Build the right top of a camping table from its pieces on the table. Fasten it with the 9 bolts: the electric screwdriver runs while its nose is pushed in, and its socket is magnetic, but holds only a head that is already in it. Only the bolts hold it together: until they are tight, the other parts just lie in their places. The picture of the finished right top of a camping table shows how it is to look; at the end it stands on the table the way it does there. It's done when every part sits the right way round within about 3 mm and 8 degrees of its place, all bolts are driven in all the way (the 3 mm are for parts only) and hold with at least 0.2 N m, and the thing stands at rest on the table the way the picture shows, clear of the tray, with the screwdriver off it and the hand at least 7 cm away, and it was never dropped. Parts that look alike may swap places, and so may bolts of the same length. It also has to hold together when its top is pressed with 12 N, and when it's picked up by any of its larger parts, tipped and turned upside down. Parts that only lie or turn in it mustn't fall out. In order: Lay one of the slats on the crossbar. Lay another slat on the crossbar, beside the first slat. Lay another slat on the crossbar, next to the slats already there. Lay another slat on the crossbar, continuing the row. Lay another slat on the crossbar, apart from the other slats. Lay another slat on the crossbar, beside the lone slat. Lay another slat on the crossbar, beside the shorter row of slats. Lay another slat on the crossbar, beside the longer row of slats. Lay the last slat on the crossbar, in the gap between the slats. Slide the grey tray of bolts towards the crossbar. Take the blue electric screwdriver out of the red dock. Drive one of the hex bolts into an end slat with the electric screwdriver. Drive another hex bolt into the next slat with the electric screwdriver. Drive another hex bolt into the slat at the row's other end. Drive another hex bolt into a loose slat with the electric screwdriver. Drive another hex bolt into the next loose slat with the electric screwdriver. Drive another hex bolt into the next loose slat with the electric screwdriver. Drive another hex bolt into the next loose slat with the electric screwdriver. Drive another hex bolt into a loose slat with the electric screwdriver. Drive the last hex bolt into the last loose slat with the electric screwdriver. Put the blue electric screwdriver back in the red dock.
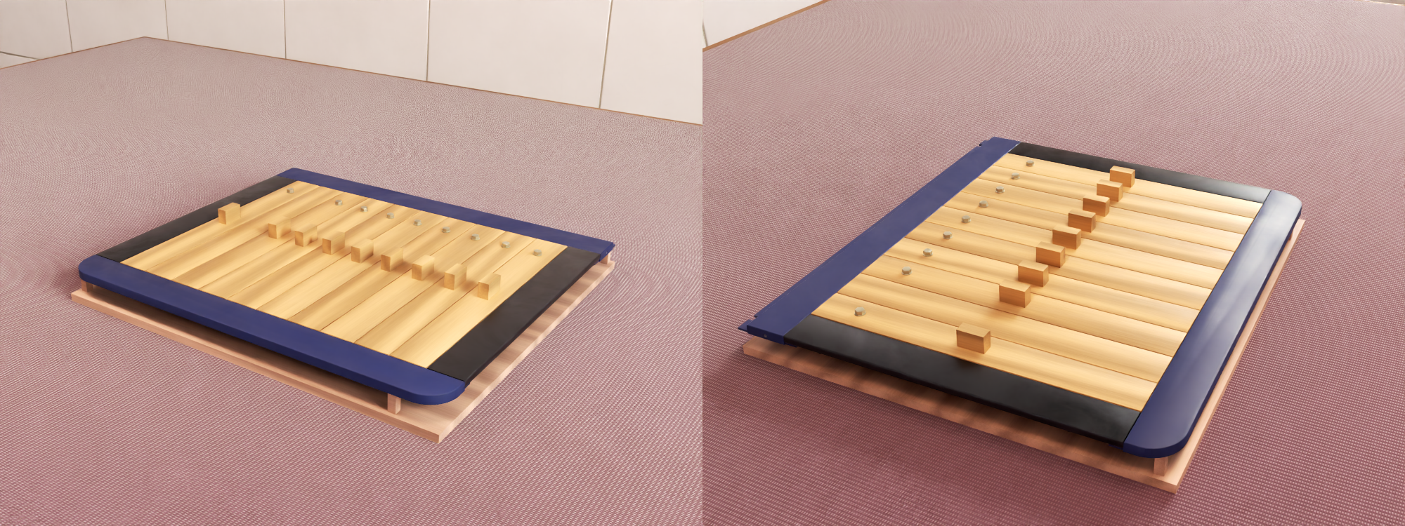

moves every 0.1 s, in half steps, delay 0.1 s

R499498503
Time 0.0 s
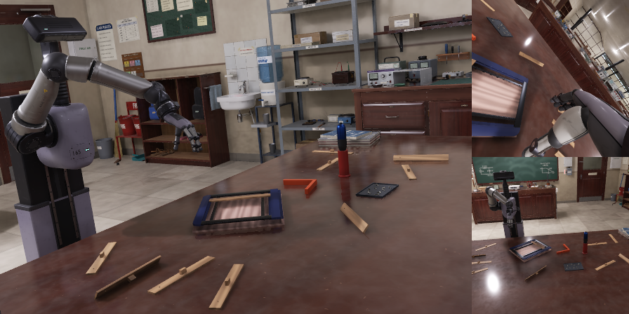C512 R455564634500600499580499440081t513490603i518589604m503589605r489590602e367494633

hold
hold
hold
R500500500
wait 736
Ri499500500m500493500r500498500
Ri497500500m500475495r500479500
Ri496500500m501455478r501454487
Ri496500500m502456461r502450465
Rm501473463r502466454
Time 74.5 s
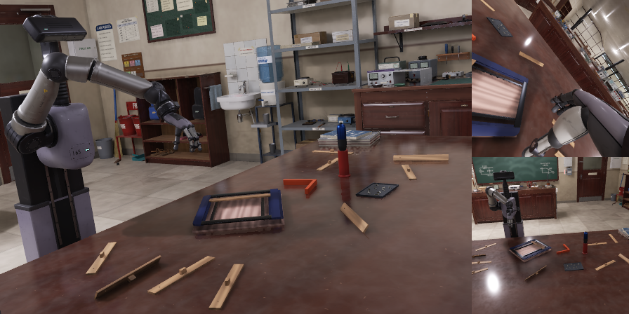C512 R455564634500600499580499440074t513490603i515589604m504564600r490568602e367494633

Rm501491478r501489468
Rr501498485
Rm500500498r500500495
Rm500500499
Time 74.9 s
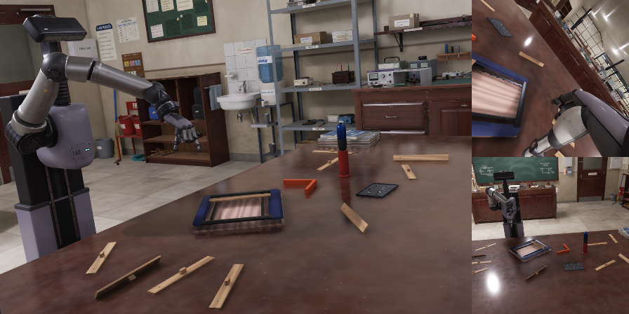C512 R455564634500600499580499440060t513489603i513588604m505537564r491534558e367494633

Rr500500499
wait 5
R497502495t500502501i500497501
R493508481498500501500t500511503i500489503m500500498r500500499
R486520458495500503500t500522504i500478504m500500497r500500497
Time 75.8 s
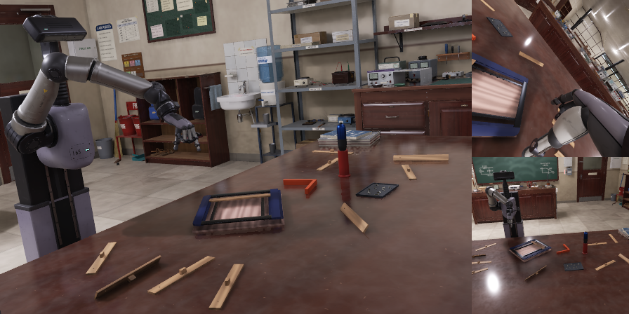C512 R455564633500600499580499440059t513490604i513586605m505537563r492534556e367494633

R480536427493500503500t501537501i502464500
R474550401490500507500t501532500i502469498m500500497
R469558386490500507500t502530495i503472493m500500497r500500498
R467560378488500508500t499499499i498502499m500500503r500500503e495522458
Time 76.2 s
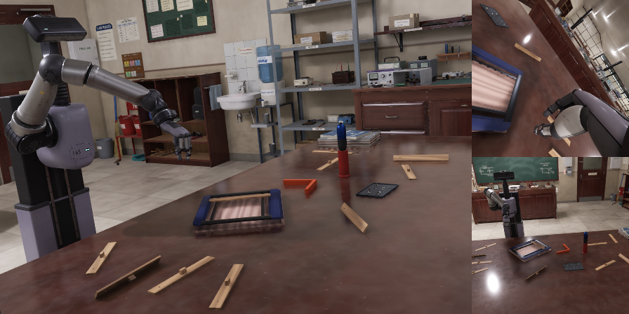C512 R452570621498600495580499440005t513526606i515549606m505537559r492534553e366495629

R467560378488500508500t499491499i498512500
R467560378488500508500t499491500i498511502
R467558378488502508500i499504500m500500501
R467560378488502508500t500507499i500496499
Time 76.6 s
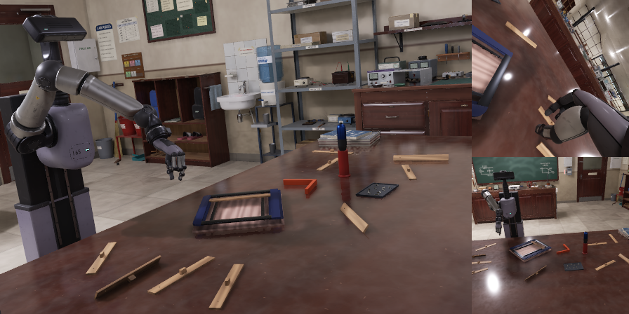C512 R447580601493599489580498441011t513523605i513555606m505537562r492534556e366500622

R466560379488500508500t501517495i501485495m500500498r500500498
R465560382488500508500t502525491i503477491m500500497
R464560384487500506500t504531483i506471484r500500497e502546463
R464560384487500506500t503521489i502481489m500500497
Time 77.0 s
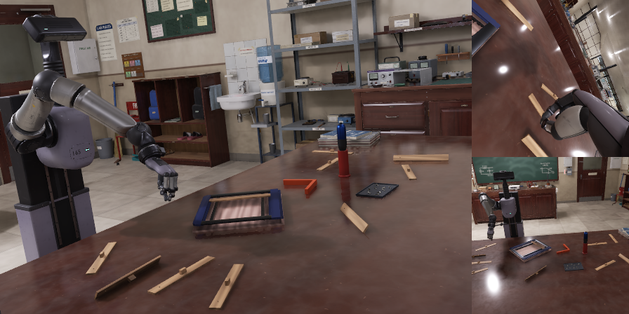C512 R442590581489598483580499440000t513537601i518543602m505537560r492534554e366507614

R464560384487500506500t505524485i500479486m500500497r500500498
R465558382488500508500t506515491i502486491r500500498
R467560381486500509500t506511494i501491495m500500497r500500498
R468560384488500508500t506507497i501496498r500500498
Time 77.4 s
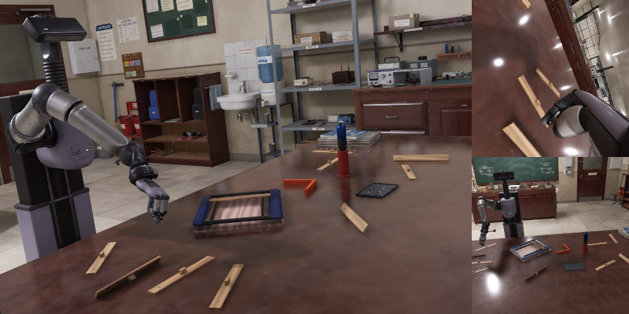C512 R436600562485596477580498440000t509547596i517532596m505537558r492534551e366515608

R470564392487500506500t506505499i500499500r500500498
R475562412491500504500t505504499i500499500m500500498r500500498
R482558444493500503500t505506498i500498499m500500498r500501498
R490546474t505505498i500498499m500500498r500501498
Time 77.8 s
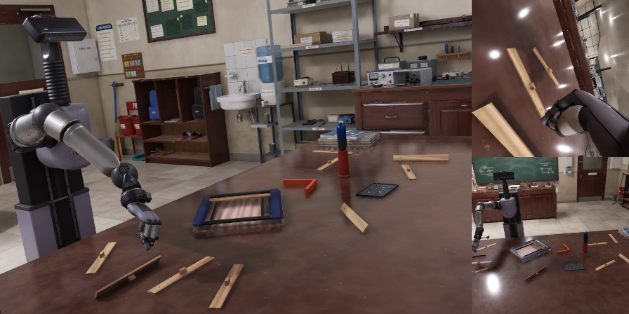C512 R431611545481594472580498440000t509546598i516533598m505538555r492534549e366529602

R497528493t505504498i500499499m500500498
Rt505502499i499500500m500500498r500501499
Rt504501500i499501501
Rr500501499
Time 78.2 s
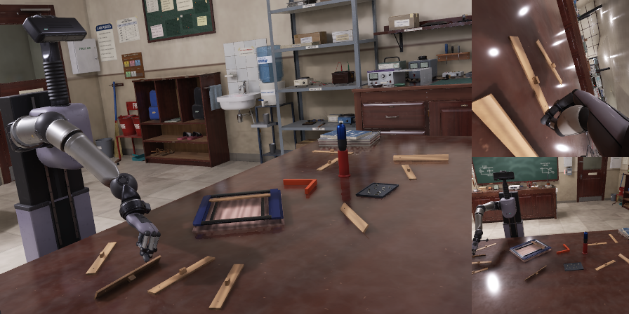C512 R431616543481593470580498440000t509546598i516534598m505538553r492535547e366535601

hold
Rt505500500i499502501
Rt502485506i497515507m500499506r500498506
Ri497515506
Rt504486505
Rt506489504m500500505r500500505
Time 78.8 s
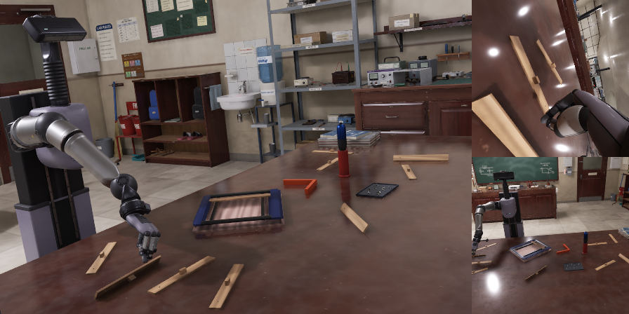C512 R431616543481593470580498440000t506541601i515539602m505537557r492534551e366535601

Rm500499503
Rm500500503
Rm500500501
hold
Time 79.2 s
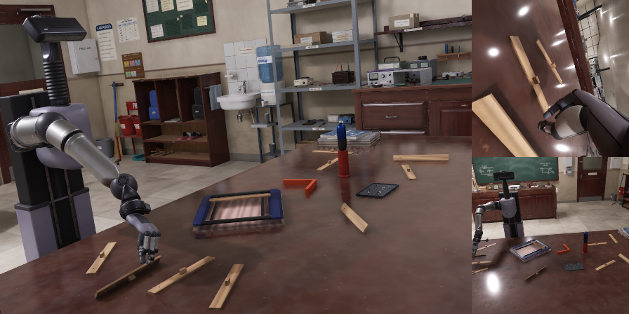C512 R431616543481593470580498440001t512530605i513549605m505537562r492534556e366535601

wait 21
R496506502
R494520501
R489532501
R488538503
R486530507
